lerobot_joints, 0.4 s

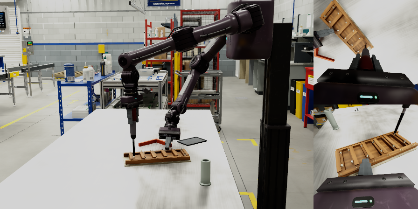R joints 42 9 -114 40 8 32 -130, 438 74 800, 8 85 -51, 100 -9 1, 0. L joints 73 20 -93 45 -76 -5 -95, 588 209 970, -5 2 -100, 50 87 0, 34. Torso joints 925. Base. Camera 343 1708 1336, 9 -98 -19, -100 -9 -1
{"right_j1.pos": 41.9, "right_j2.pos": 9.4, "right_j3.pos": -113.9, "right_j4.pos": 40.3, "right_j5.pos": 7.8, "right_j6.pos": 32.4, "right_j7.pos": -130.3, "right_grip.pos": 0, "left_j1.pos": 73.2, "left_j2.pos": 20.2, "left_j3.pos": -92.8, "left_j4.pos": 45.0, "left_j5.pos": -75.6, "left_j6.pos": -5.2, "left_j7.pos": -95.1, "left_grip.pos": 31, "t1.pos": 925.0, "forward.pos": 0.0, "left.pos": 0.0, "turn_left.pos": 0.0}

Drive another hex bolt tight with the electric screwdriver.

{"right_j1.pos": 41.7, "right_j2.pos": 9.0, "right_j3.pos": -114.1, "right_j4.pos": 39.4, "right_j5.pos": 7.3, "right_j6.pos": 32.3, "right_j7.pos": -130.2, "right_grip.pos": 0, "left_j1.pos": 72.5, "left_j2.pos": 18.5, "left_j3.pos": -93.4, "left_j4.pos": 41.9, "left_j5.pos": -74.5, "left_j6.pos": -4.6, "left_j7.pos": -96.4, "left_grip.pos": 0, "t1.pos": 924.7, "forward.pos": 0.0, "left.pos": 0.1, "turn_left.pos": 0.0}
